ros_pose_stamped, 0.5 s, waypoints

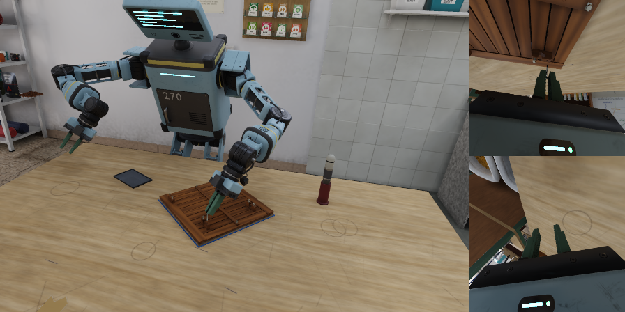R 492 -352 135, 46 -45 -77, -24 77 -59, 28. L 663 325 84, 44 -37 -82, 69 72 4, 6. Base. Camera 1441 574 646, -89 -20 -41, -24 97 4
right_pose: {position: {x: 0.4918, y: -0.3520, z: 0.1351}, orientation: {x: -0.187, y: 0.921, z: -0.283, w: 0.190}}
right_gripper: {position: 0.0278}
left_pose: {position: {x: 0.6628, y: 0.3251, z: 0.0836}, orientation: {x: 0.360, y: 0.883, z: -0.091, w: 0.286}}
left_gripper: {position: 0.0060}
base: {forward: 0.0000, left: 0.0000, turn_left: 0.000}

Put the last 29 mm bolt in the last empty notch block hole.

right_pose: {position: {x: 0.4916, y: -0.3520, z: 0.1352}, orientation: {x: -0.187, y: 0.921, z: -0.283, w: 0.190}}
left_pose: {position: {x: 0.6619, y: 0.3255, z: 0.0764}, orientation: {x: 0.359, y: 0.884, z: -0.089, w: 0.286}}
left_gripper: {position: 0.0004}
base: {forward: 0.0000, left: 0.0002, turn_left: 0.000}
